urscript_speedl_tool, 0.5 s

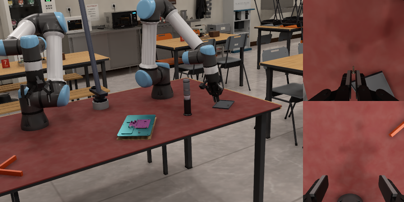R -546 441 1509, -1 100 0, -86 -1 -51, 81. L 325 584 1843, 16 99 -1, -57 10 81, 6. Camera 1427, -2 30 95, 100 6 0

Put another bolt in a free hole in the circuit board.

speedl(in_tool([-0.001, 0.001, 0.000, 0.00, 0.00, 0.00]), a=5) # right
rq_move(14) # right
speedl(in_tool([0.186, -0.127, -0.050, 0.26, -0.35, 0.29]), a=5) # left
rq_move(237) # left
